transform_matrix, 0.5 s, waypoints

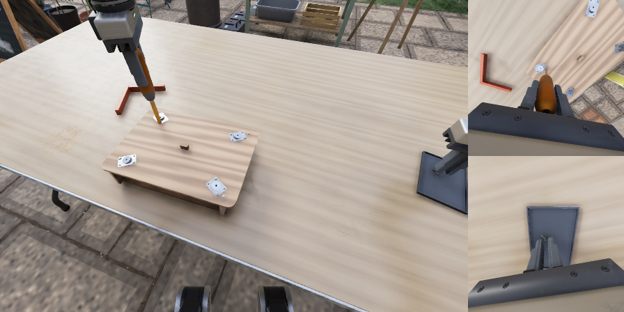R 397 -500 33, 1 0 -100, -34 -94 -1, 10. L 516 191 200, 0 -1 -100, -99 -17 0, 30. Base. Head 0 52. Camera 114 0 439, 62 0 -79, 0 -100 0
right matrix: 0.939 -0.343 0.008 0.397 -0.343 -0.939 0.004 -0.500 0.006 -0.007 -1.000 0.033; gripper: 0.010
left matrix: 0.170 -0.986 0.005 0.516 -0.985 -0.170 -0.010 0.191 0.010 -0.003 -1.000 0.200; gripper: 0.030
base: 0.000 0.000 0.000
head: 0.000 0.907

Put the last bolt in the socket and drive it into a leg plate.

right matrix: 0.533 -0.846 0.002 0.401 -0.846 -0.533 -0.003 -0.498 0.004 -0.001 -1.000 0.034
left matrix: 0.168 -0.986 0.003 0.516 -0.986 -0.168 -0.010 0.191 0.011 -0.001 -1.000 0.191; gripper: 0.000
head: -0.002 0.907
